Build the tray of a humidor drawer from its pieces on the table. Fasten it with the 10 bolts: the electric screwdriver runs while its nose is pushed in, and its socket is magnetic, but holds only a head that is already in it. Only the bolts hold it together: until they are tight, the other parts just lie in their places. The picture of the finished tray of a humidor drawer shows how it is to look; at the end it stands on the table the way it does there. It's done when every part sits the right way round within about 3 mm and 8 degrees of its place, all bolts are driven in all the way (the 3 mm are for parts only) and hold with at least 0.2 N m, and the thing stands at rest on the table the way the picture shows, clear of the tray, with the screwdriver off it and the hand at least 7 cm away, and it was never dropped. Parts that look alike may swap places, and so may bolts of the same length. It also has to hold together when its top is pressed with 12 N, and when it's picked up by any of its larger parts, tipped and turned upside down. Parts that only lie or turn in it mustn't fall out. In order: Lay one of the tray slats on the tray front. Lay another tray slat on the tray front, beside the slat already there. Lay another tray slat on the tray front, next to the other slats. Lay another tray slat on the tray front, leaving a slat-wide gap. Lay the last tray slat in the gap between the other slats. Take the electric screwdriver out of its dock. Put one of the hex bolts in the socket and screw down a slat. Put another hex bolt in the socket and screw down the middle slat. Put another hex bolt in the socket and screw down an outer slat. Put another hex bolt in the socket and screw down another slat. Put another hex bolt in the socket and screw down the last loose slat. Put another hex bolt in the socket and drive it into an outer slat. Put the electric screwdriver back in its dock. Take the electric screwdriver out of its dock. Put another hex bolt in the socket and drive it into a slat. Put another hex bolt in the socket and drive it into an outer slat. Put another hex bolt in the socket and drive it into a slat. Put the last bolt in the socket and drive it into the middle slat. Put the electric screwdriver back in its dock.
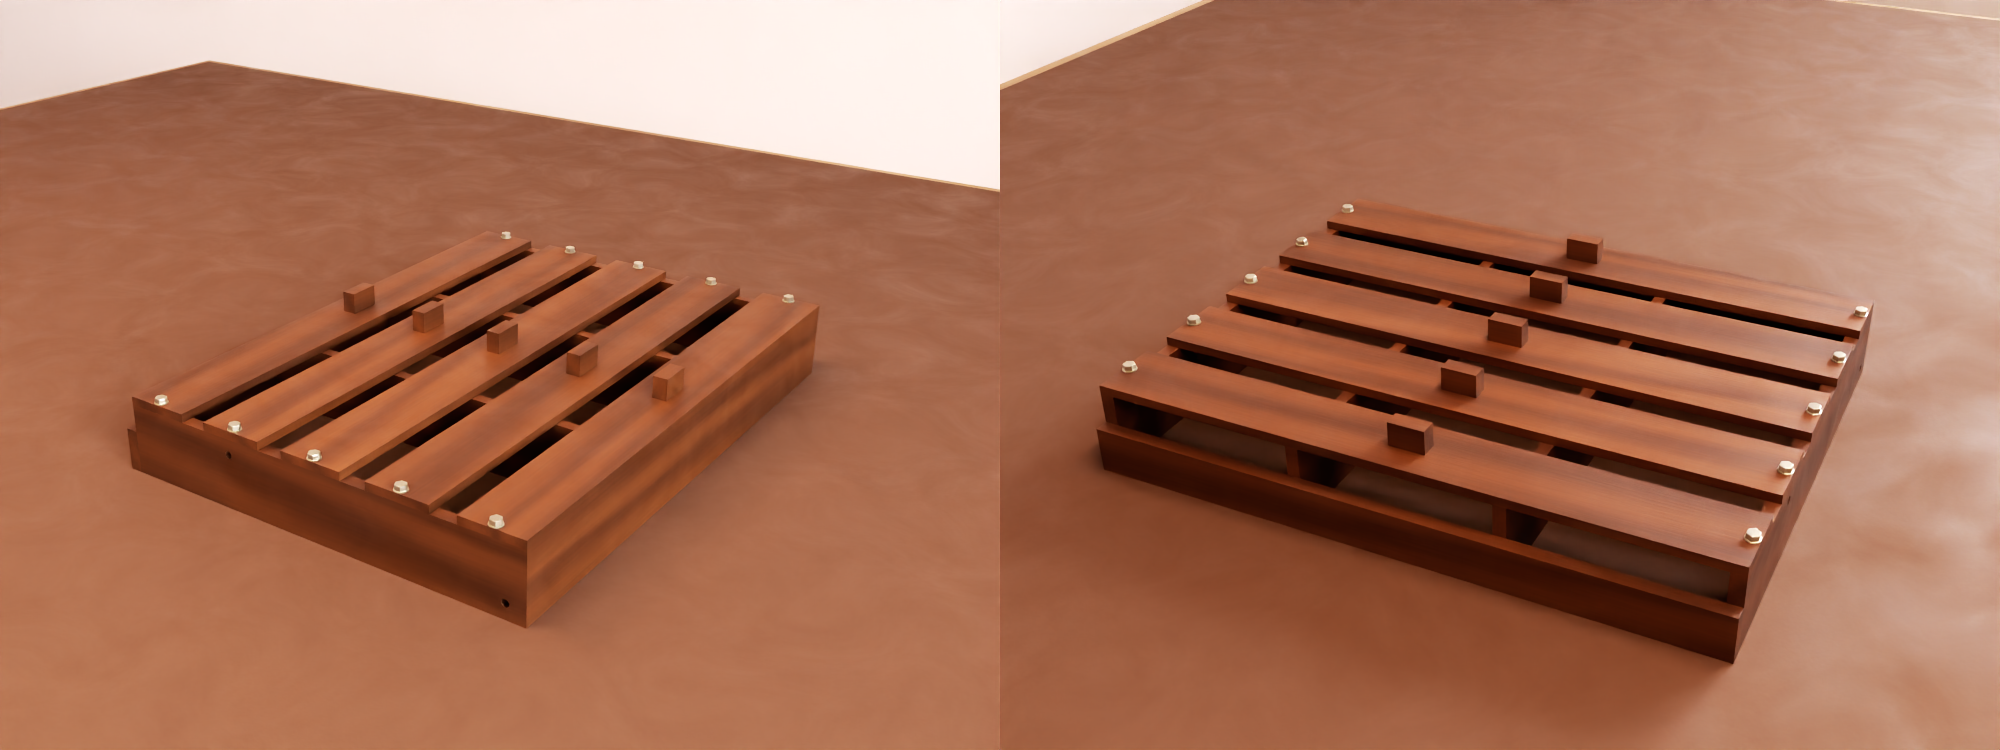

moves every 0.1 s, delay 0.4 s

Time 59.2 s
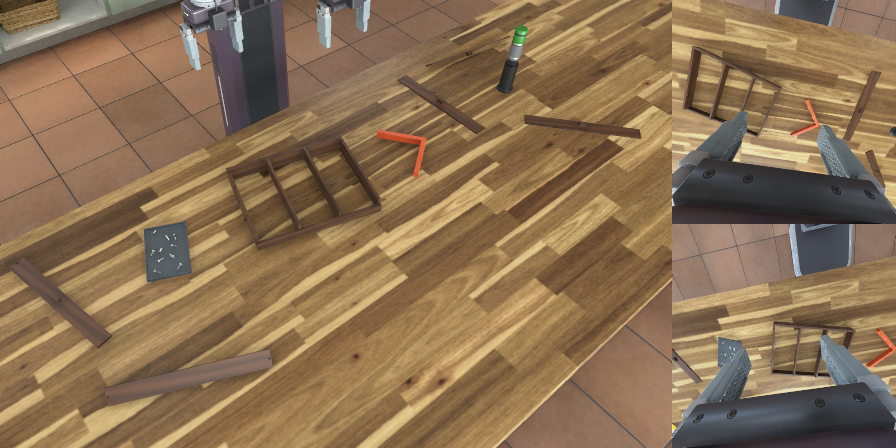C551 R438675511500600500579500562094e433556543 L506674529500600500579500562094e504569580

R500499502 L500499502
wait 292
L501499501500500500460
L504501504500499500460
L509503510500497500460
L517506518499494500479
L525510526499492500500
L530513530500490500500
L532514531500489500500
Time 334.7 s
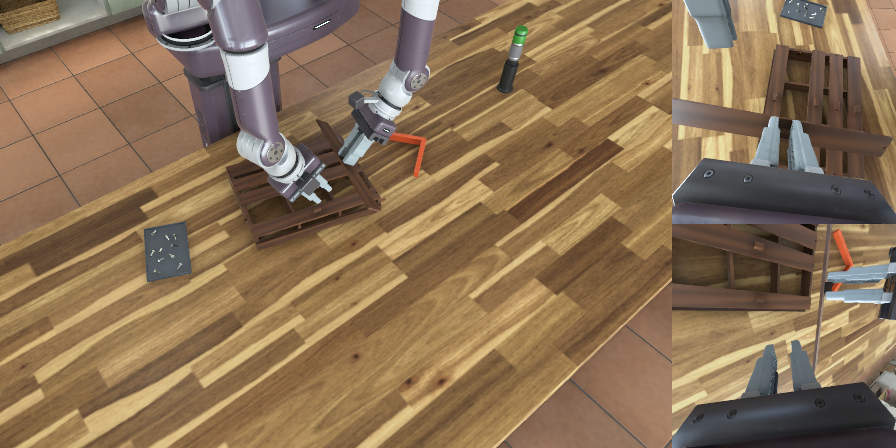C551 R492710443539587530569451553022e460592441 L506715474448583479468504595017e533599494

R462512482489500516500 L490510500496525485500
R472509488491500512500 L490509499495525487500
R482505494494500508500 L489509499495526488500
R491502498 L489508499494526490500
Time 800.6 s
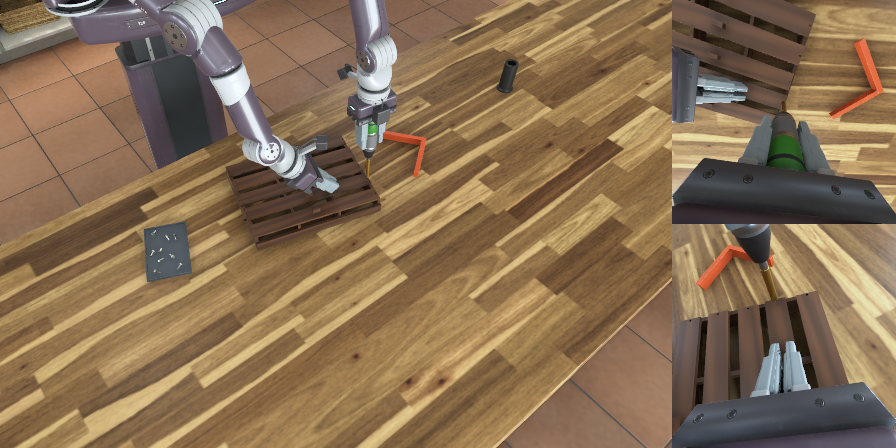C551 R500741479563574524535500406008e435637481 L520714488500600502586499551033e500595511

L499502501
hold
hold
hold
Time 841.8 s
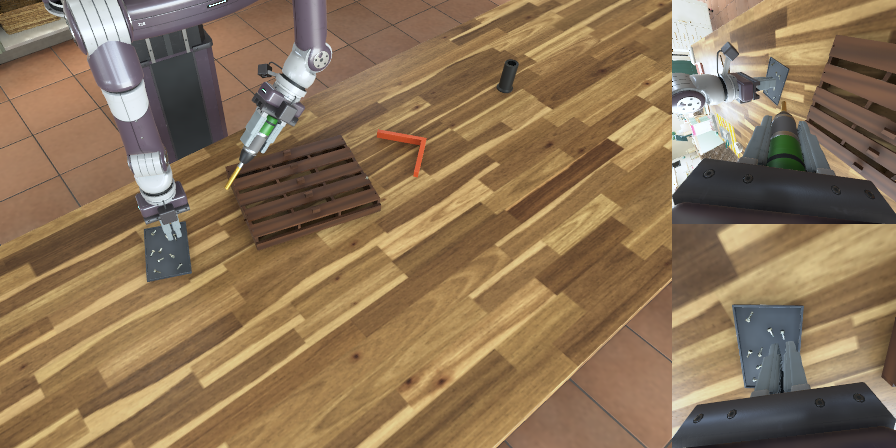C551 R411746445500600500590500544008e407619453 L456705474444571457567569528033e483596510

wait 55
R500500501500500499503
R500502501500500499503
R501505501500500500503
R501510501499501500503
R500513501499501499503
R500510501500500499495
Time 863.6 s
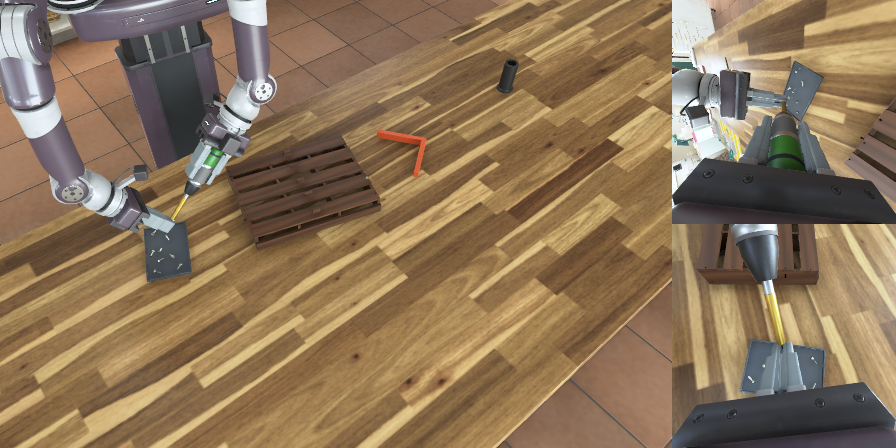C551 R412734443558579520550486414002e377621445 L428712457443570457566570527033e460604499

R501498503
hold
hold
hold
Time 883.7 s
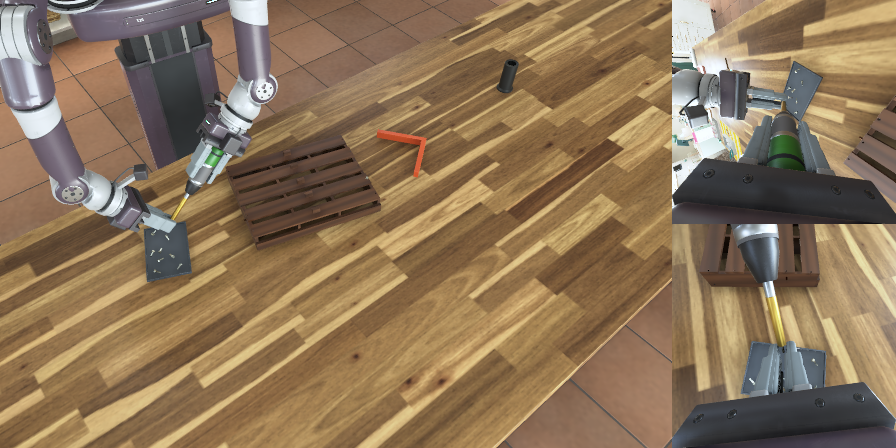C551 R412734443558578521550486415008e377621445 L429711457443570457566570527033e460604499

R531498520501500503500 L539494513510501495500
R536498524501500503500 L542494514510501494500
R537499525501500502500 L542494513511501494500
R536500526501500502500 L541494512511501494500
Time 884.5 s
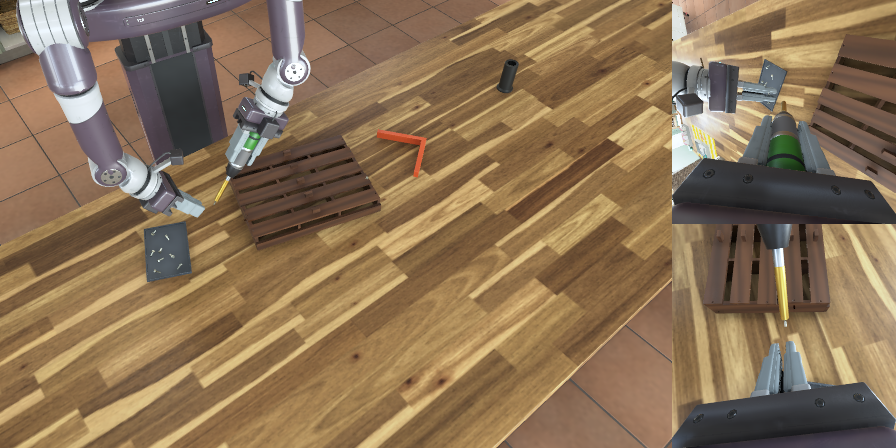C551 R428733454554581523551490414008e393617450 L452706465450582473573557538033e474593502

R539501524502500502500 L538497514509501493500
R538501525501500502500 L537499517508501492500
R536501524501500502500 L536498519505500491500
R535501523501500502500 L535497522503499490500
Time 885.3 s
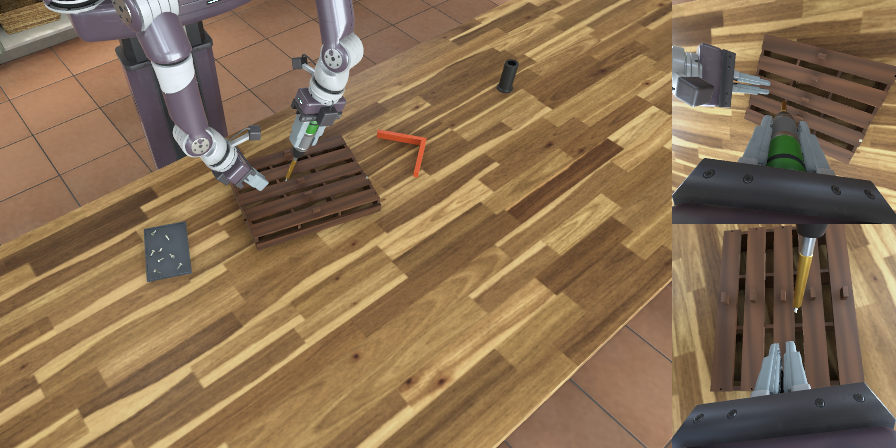C551 R461734475548584526551498414008e423618469 L485704477467594499582530548033e488588506

R499505499 L530498520500499489500
L531500520500499489500
L527502517501499491500
R499499501 L520504513501500494500
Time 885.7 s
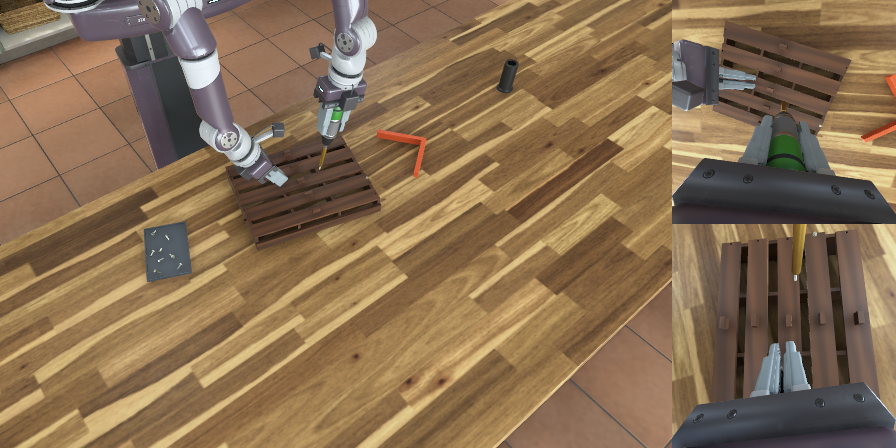C551 R470738481546585527551500414008e430622475 L500703487481598500586516549033e492584511

L512506508500500496500
L504506504
L500503501
hold
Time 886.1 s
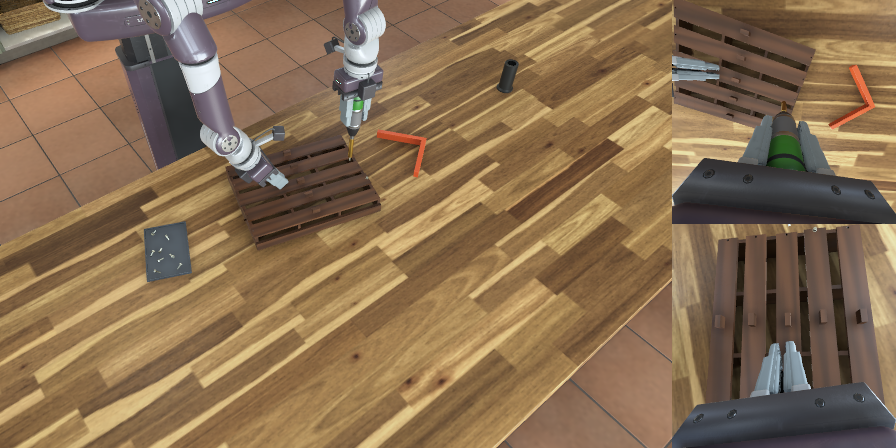C551 R470740480546585527551499414008e429623475 L512704495496600501586503551033e496583516

hold
hold
hold
hold
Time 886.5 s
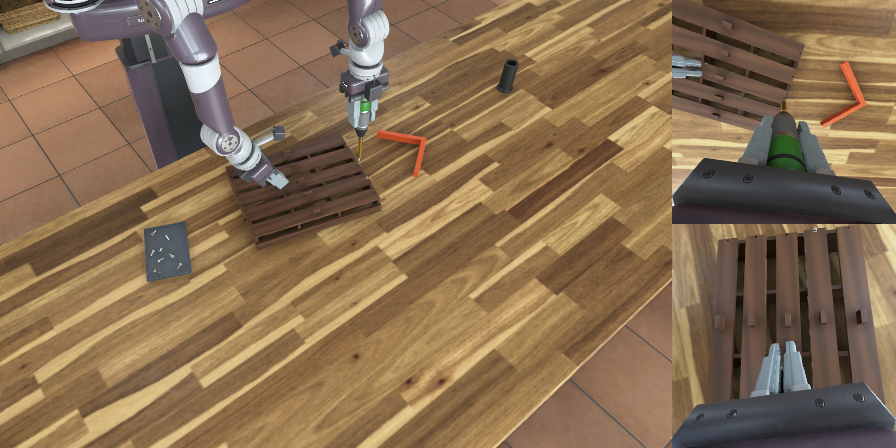C551 R470740480546585527551499414008e429623475 L516707497499600501586500551033e498585516

hold
hold
hold
hold
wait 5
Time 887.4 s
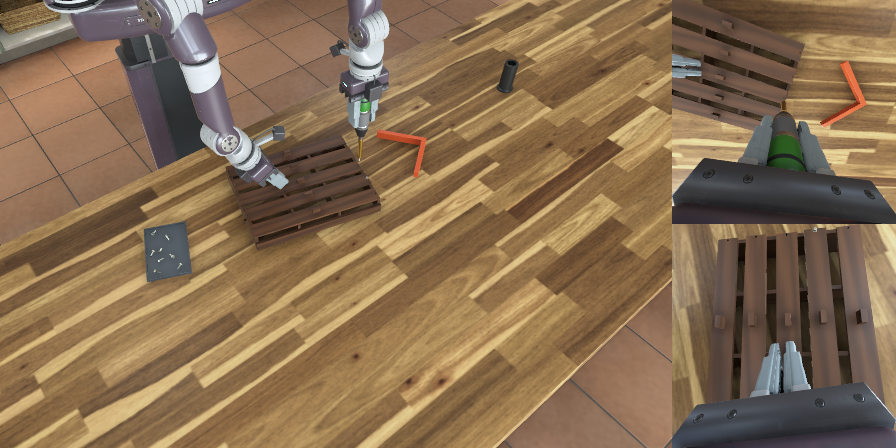C551 R470740480546585527551499414008e429623475 L516707497499600501586500551033e498585516

hold
hold
hold
hold
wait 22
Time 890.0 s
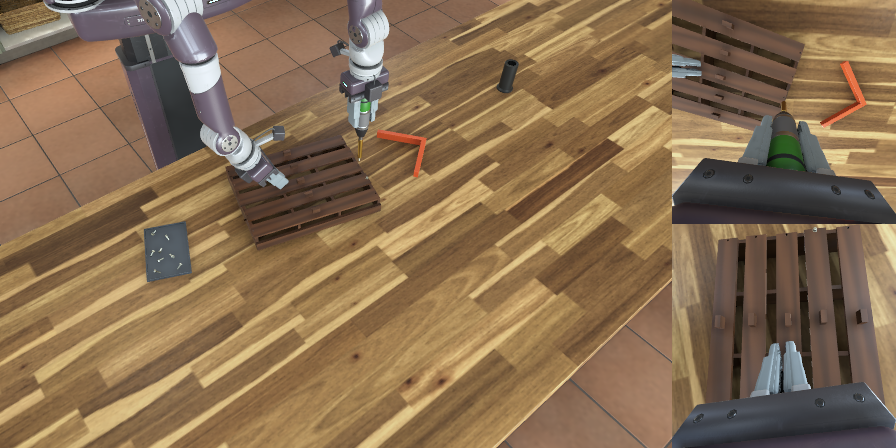C551 R470740480546585527551499414008e429623475 L516707497499600501586500551033e498585516

hold
hold
hold
hold
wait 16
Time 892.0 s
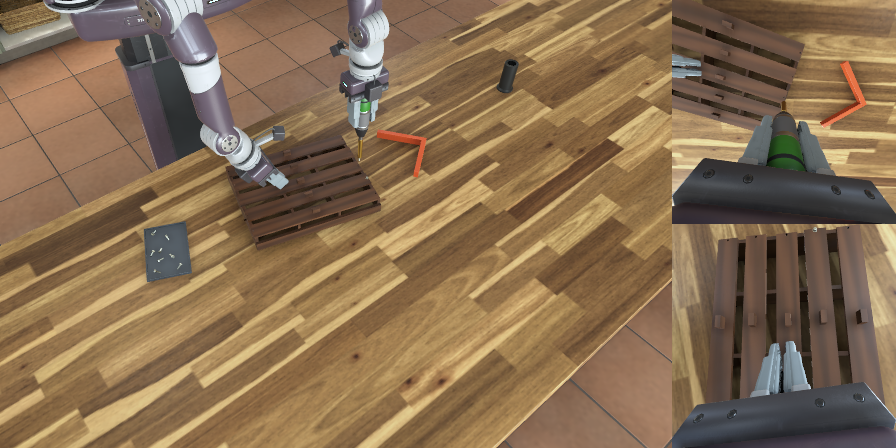C551 R470740480546585527551499414008e429623475 L516707497499600501586500551033e498585516

hold
hold
hold
hold
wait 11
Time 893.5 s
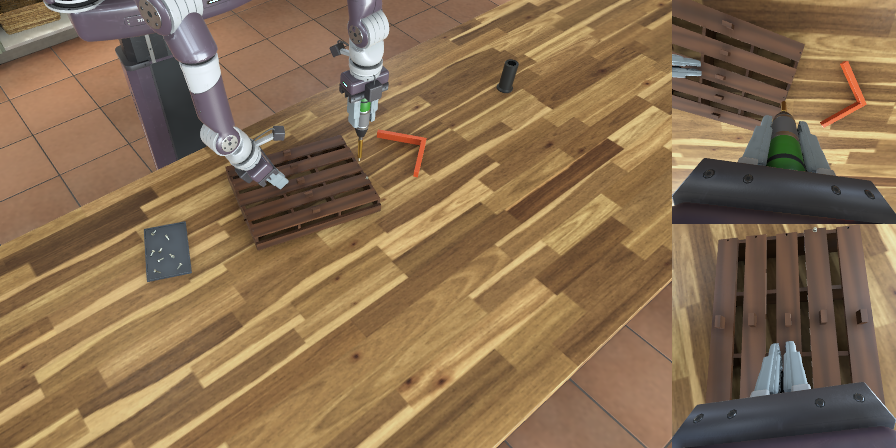C551 R470740480546585527551499414008e429623475 L516707497499600501586500551033e498585516

hold
hold
hold
hold
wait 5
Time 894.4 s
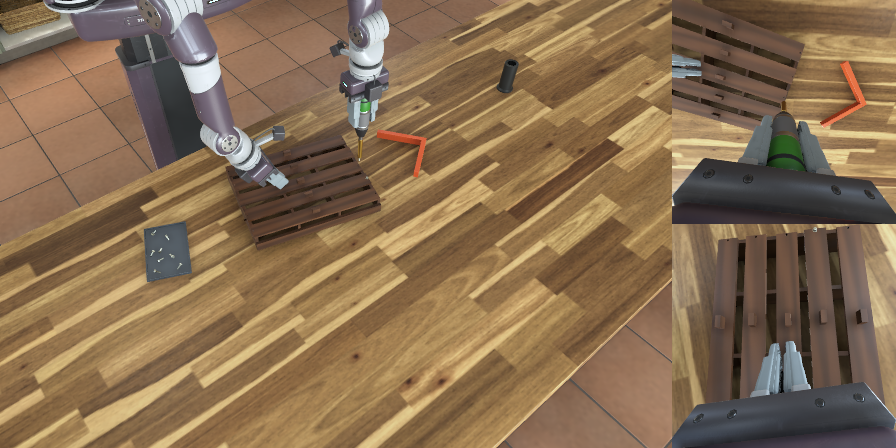C551 R470740480546585527551499414008e429623475 L516707497499600501586500551033e498585516

hold
hold
hold
hold
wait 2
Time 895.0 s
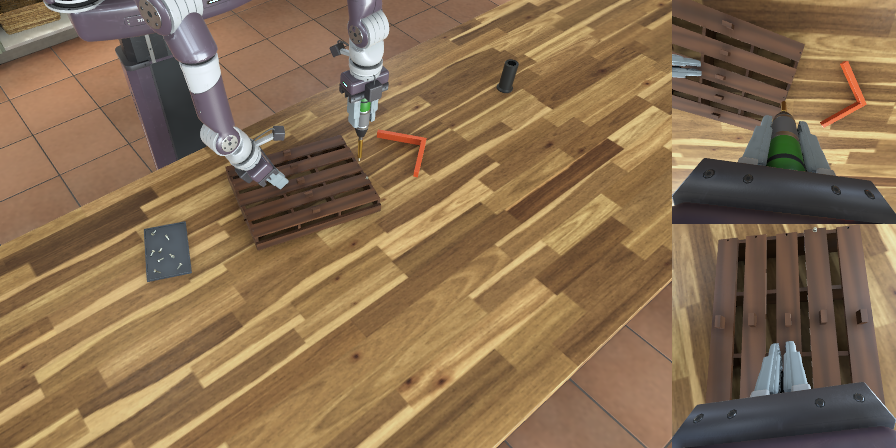C551 R470740480546585527551499414008e429623475 L516707497499600501586500551033e498585516

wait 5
L498499501
L498500501
L498502502
L498504502
L498506502
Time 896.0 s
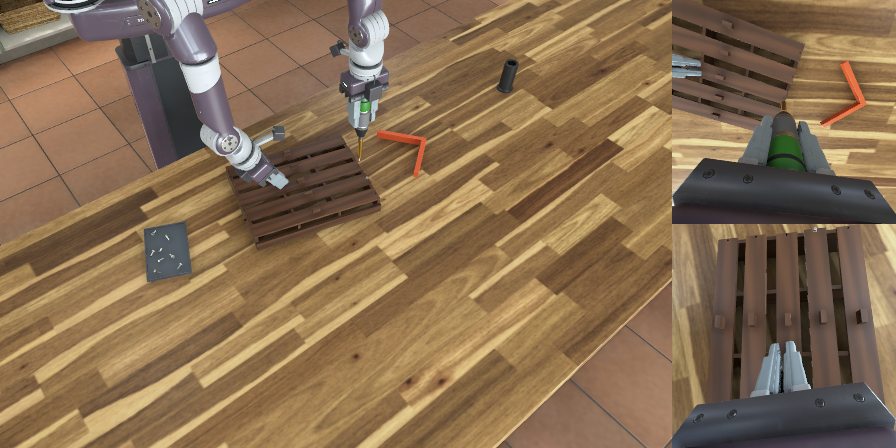C551 R470740480546585527551499414008e429623475 L516707497499600501586500551033e498585516

L498505501
L498504501
L498502501
L498501501
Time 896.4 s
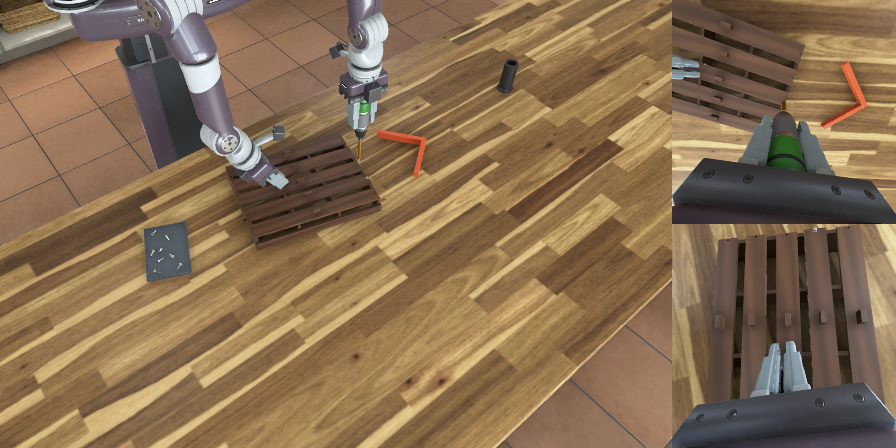C551 R470740480546585527551499414008e429623475 L516708498499600501586500551033e499586516

hold
hold
hold
hold
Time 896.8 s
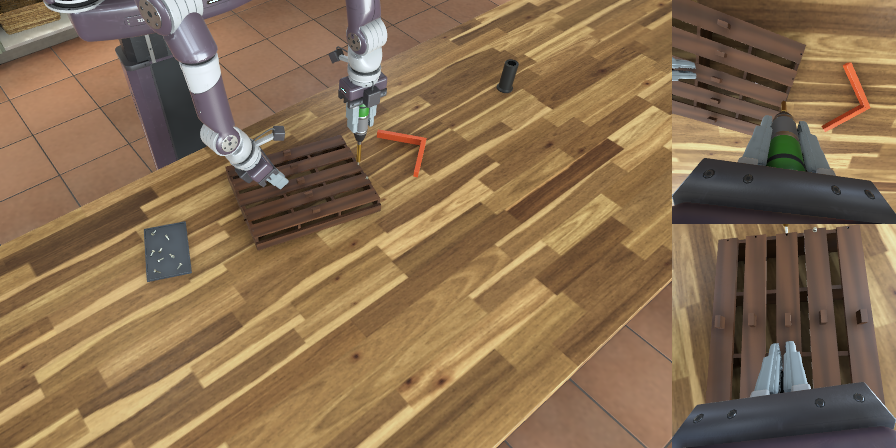C551 R470740480546585527551499414008e429623475 L516711498499600501586500551033e499588515

hold
hold
hold
hold
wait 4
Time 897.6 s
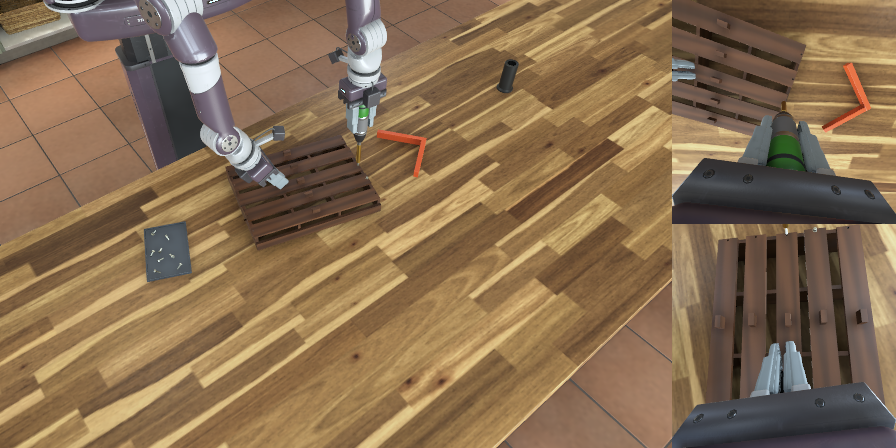C551 R470740480546585527551499414008e429623475 L515712498499600501586500551033e499589515

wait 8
L499501501
L499503501
hold
L498499500
L498498501
L498498503
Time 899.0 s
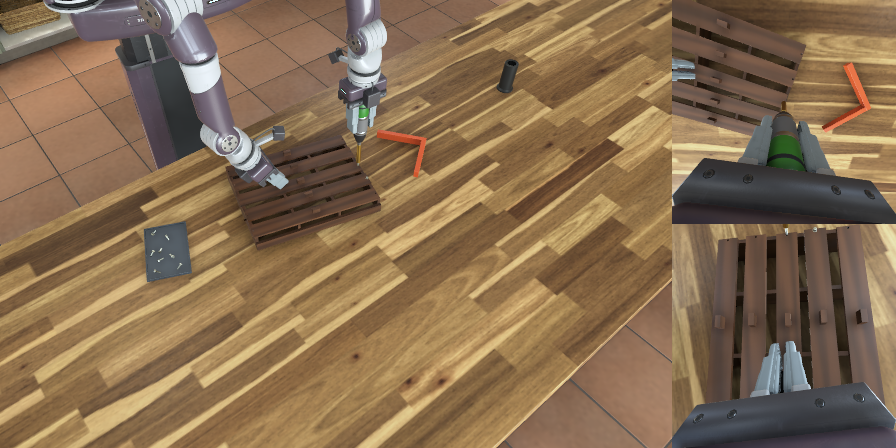C551 R470740480546585527551499414008e429623475 L515712498499600501586500551033e500589515

L499498503
hold
L499498502
L499498503
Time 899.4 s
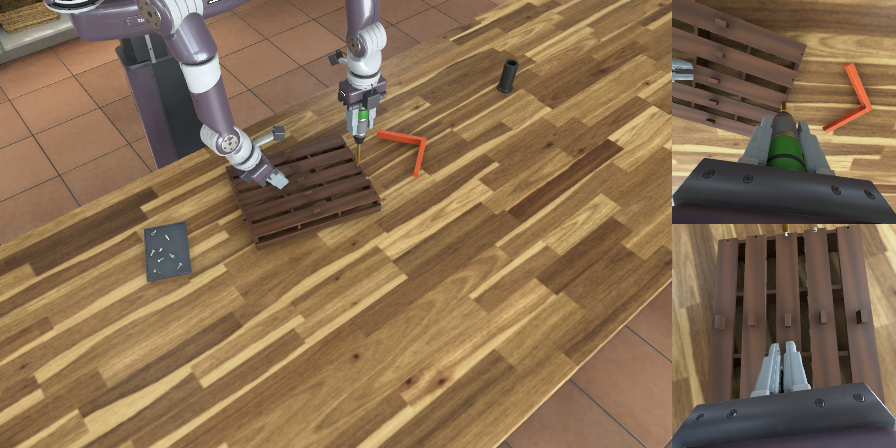C551 R470740480546585527551499414008e429623475 L515713498499600501586500551033e500590515

L499499502
L499500501
L498500500
L498500500
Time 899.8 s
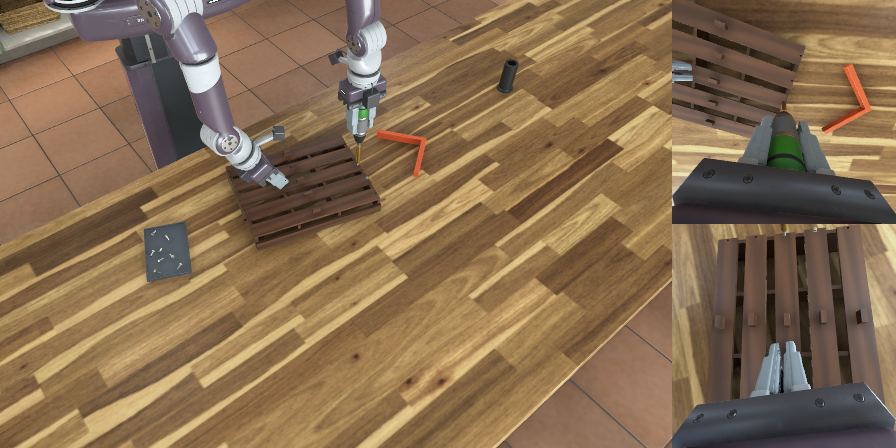C551 R470740480546585527551499414008e429623475 L515713499499600501586500551033e500590515

hold
hold
L499500500
hold
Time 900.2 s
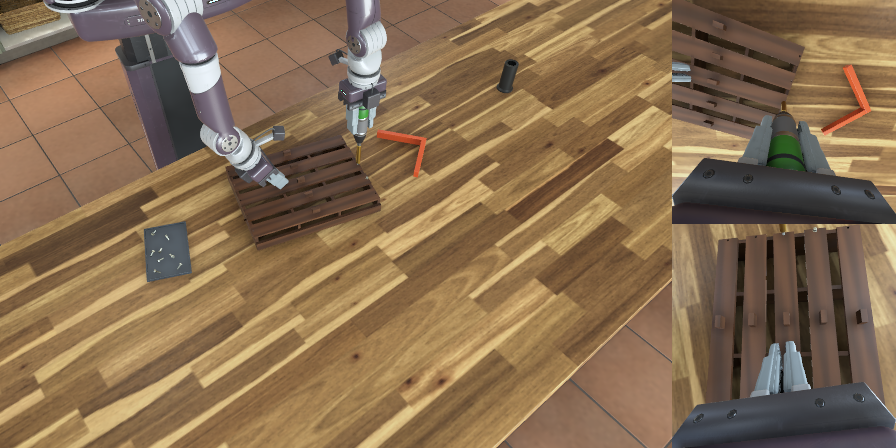C551 R470740480546585527551499414008e429623475 L515714500499600501586500551033e500590515

hold
hold
hold
hold
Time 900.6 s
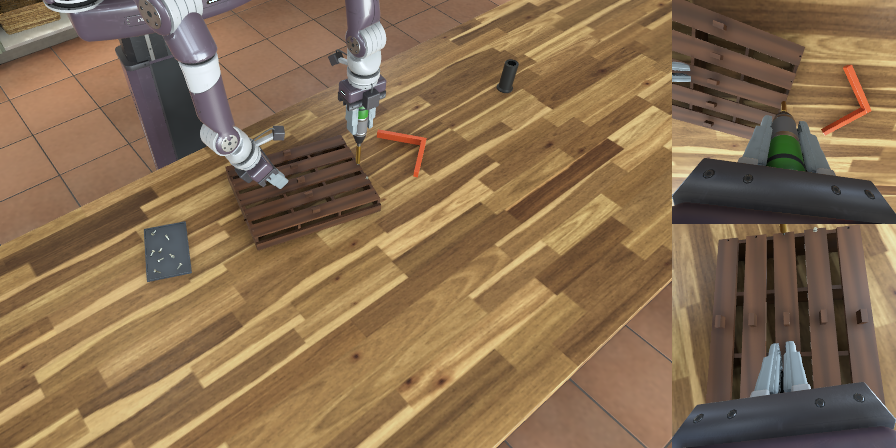C551 R470740481546585527551499414008e429623475 L515714499499600501586500551033e500590515

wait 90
L499499501
L498498501
L498497501
L499497500
hold
L499498500
hold
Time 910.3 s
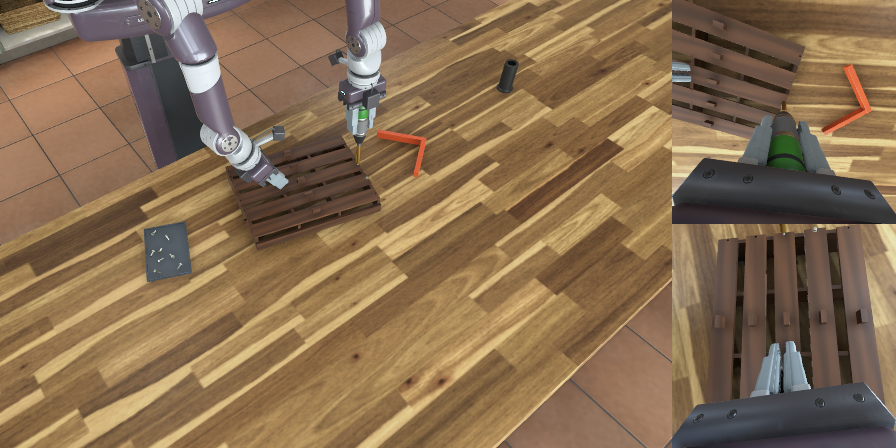C551 R470740480546585527551499414008e429623475 L515714499499600501586500551033e500590515

L498500500
hold
L499500500
hold
hold
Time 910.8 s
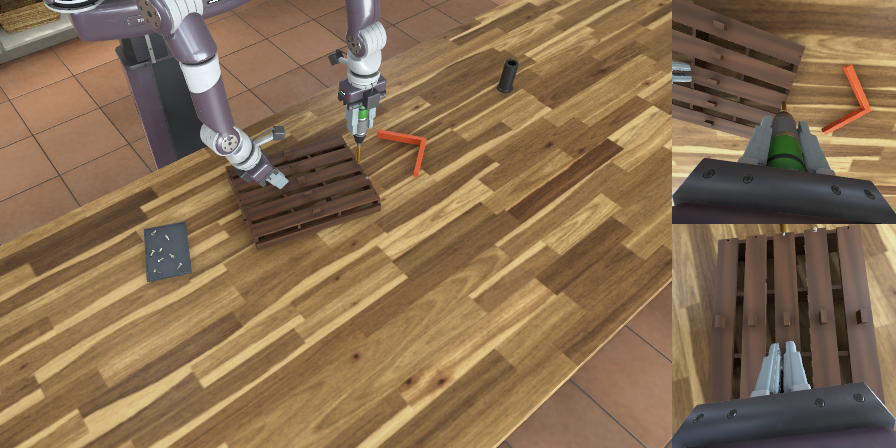C551 R470740480546585527551499414008e429623475 L515714499499600501586500551033e500590515

L499498500
L499499500
hold
hold
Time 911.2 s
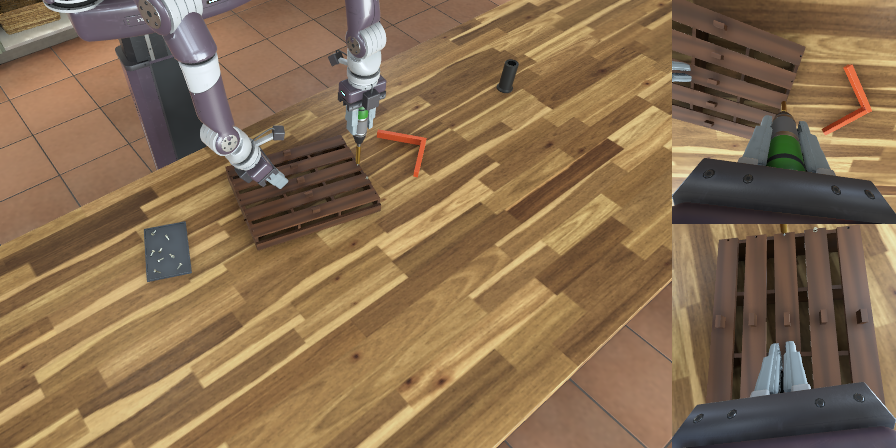C551 R470740481546585527551499414008e429623475 L515714499499600501586500551033e500590515

hold
hold
hold
hold
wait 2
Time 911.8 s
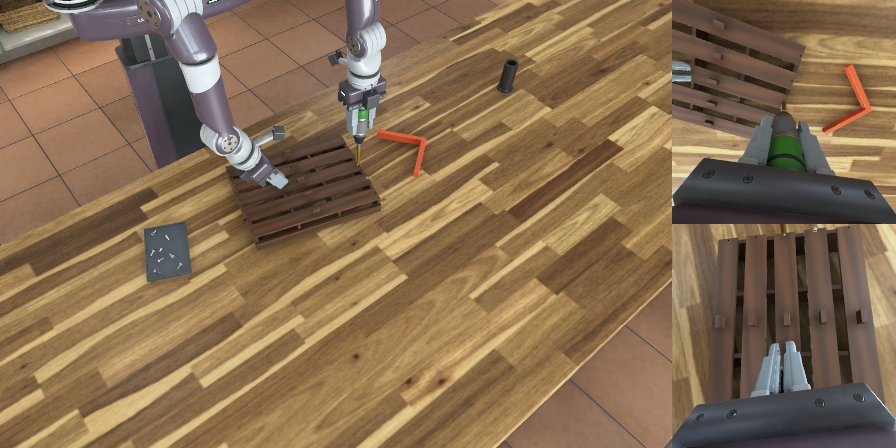C551 R470740480546585527551499414008e429623475 L515714499499600501586500551033e500590515

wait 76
L499500500
hold
hold
L500499500
L501499500
hold
L500499501
L500500501
L500500501500500499500
hold
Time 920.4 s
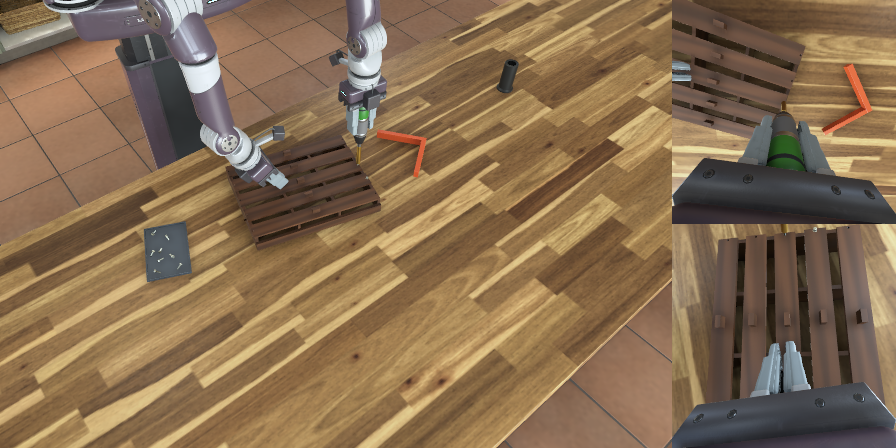C551 R470740480546585527551499414008e429623475 L516714499499600501586501551033e500590515

hold
L499501500
L499499501
L499499501
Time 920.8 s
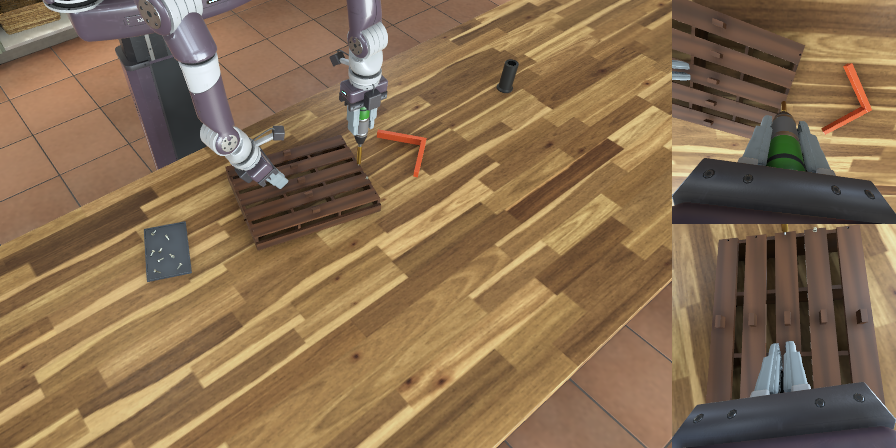C551 R470740481546585527551499414008e429623475 L516714499499600501586501551033e501591515

hold
hold
hold
hold
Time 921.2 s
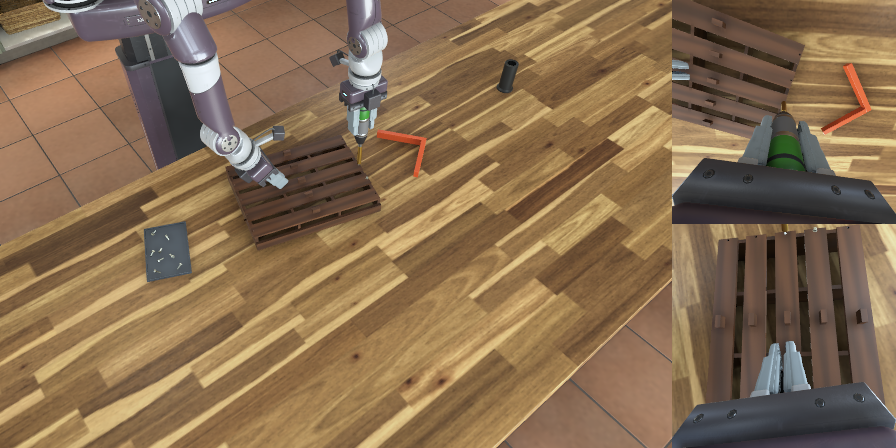C551 R470740480546585527551499414008e429623475 L516714499499600501586500551033e500590515

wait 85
L500500500
hold
hold
hold
L499500501
L498500501
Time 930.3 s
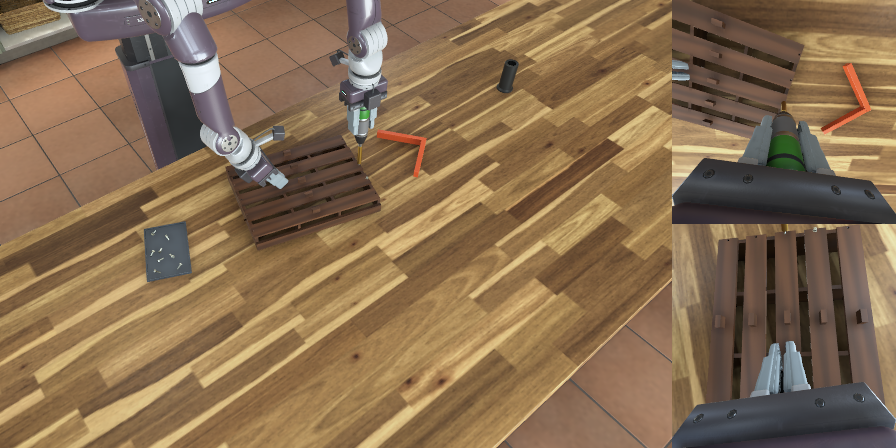C551 R470740480546585527551499414008e429623475 L516714499499600501586500551033e501591515

hold
hold
L499501501
L499502501
hold
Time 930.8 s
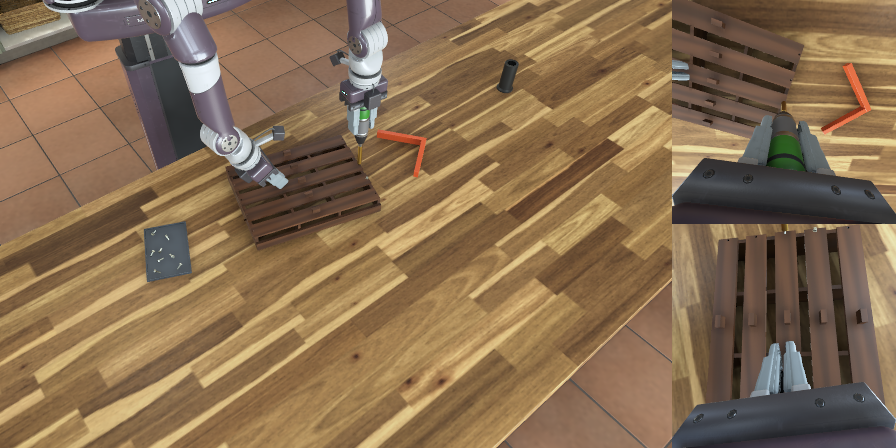C551 R470740480546585527551499414008e429623475 L516714499499600501586500551033e501590515

L499501500
hold
hold
hold
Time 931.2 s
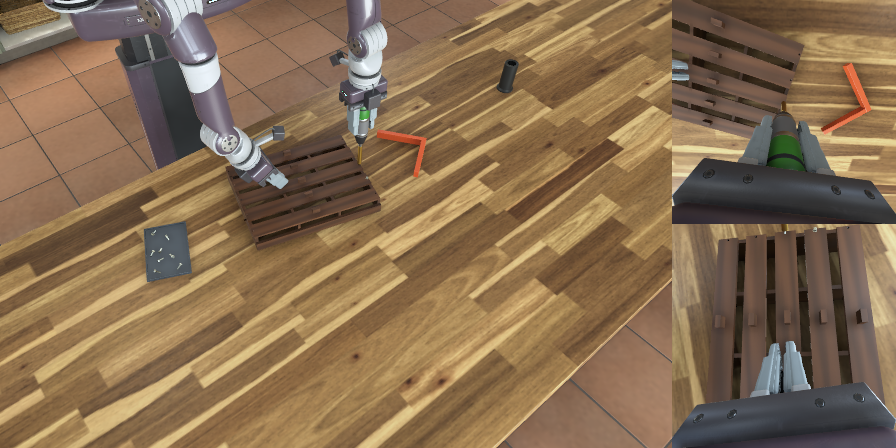C551 R470740481546585527551499414008e429623475 L516714499499600501586500551033e501591515

hold
hold
hold
hold
hold
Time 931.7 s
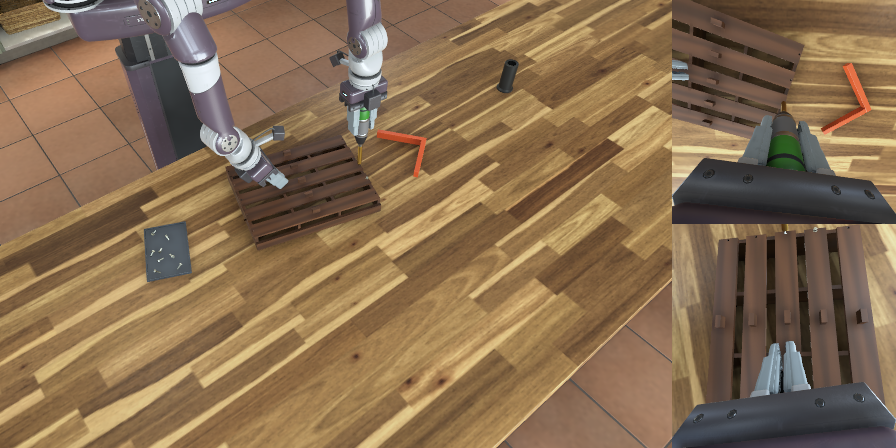C551 R470740481546585527551499414008e429623475 L516714499499600501586500551033e501591515

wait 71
L499500501
L500498500
L500496500
hold
L498497501
L498498501
hold
hold
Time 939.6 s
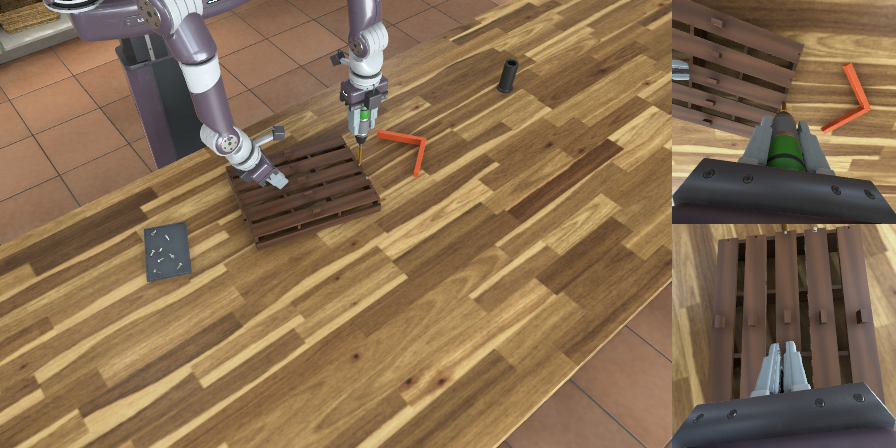C551 R470740480546585527551499414008e429623475 L516714499499600501586500551033e501591515

hold
hold
hold
hold
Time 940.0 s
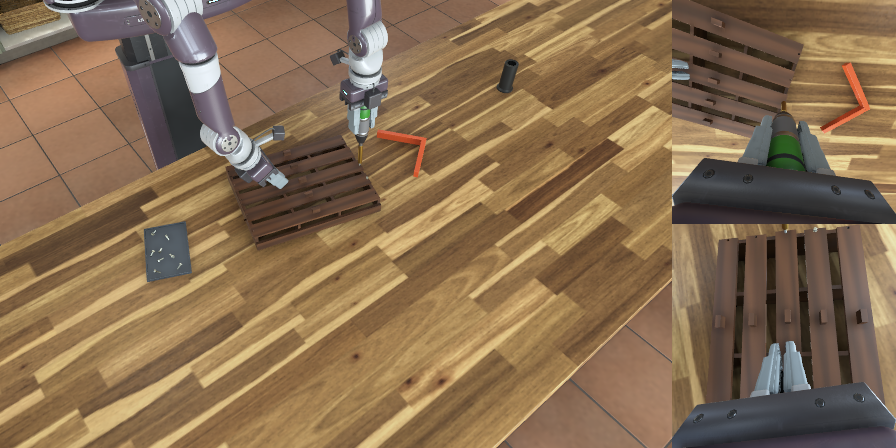C551 R470740481546585527551499414008e429623475 L516713499500600501586500551033e500590515

hold
hold
hold
hold
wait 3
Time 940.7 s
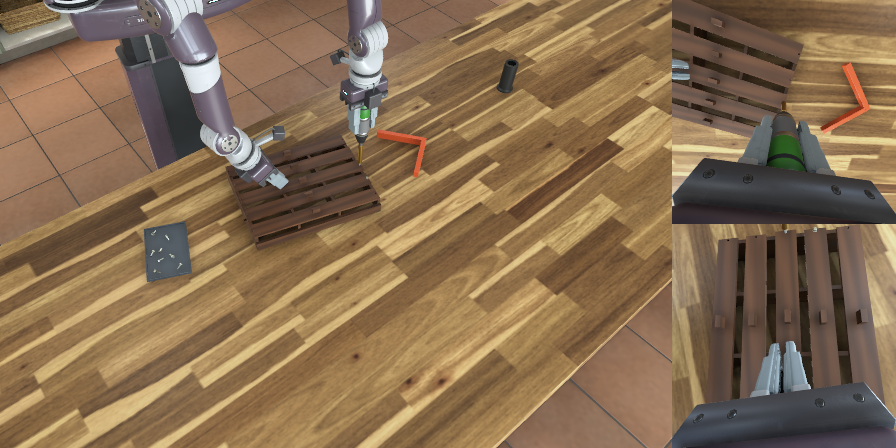C551 R470740480546585527551499414008e429623475 L516713499499600501586500551033e500590515

hold
hold
hold
hold
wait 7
